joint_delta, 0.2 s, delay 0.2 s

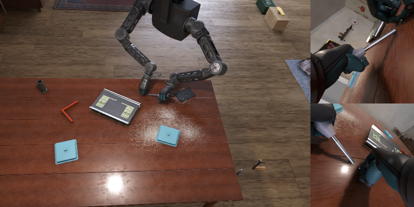R joints 57 4 -95 86 20 -74 82, 461 137 -5, 1 0 -100, 98 21 0, 0, tips 18 39 106, 19 50 107, 7 44 66, -10 42 59. L joints 59 65 -116 120 -36 -77 96, 461 316 24, 55 40 -73, -83 21 -51, 0, tips 36 -63 103, 20 -35 72, 5 -34 71, -9 -31 65. Torso joints 404. Base. Camera 1365 851 1419, -50 -33 -80, -64 77 8

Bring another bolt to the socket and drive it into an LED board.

R501499501500501498499500t503521486i504482486m500500498r500500499 L485482508515518451483500t499498499i501490485m500488487r498488486 B500500500
